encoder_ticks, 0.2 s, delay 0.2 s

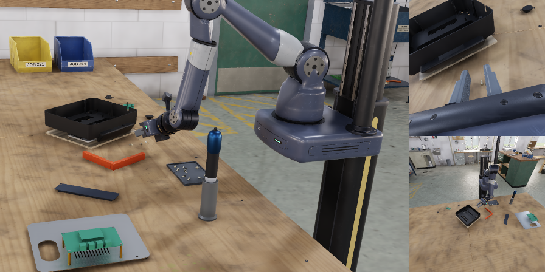R joints 8 68 101 -110 58 -12, 479 -235 47, 27 -84 -47, -95 -31 0, 26. Torso joints 528. Base. Camera 1024 1420 664, -39 -86 -33, -92 39 8
2136,2818,3200,798,2702,1913,26,528,0,0,2048

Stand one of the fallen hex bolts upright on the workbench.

2142,2860,3185,761,2709,1943,11,528,0,0,2048
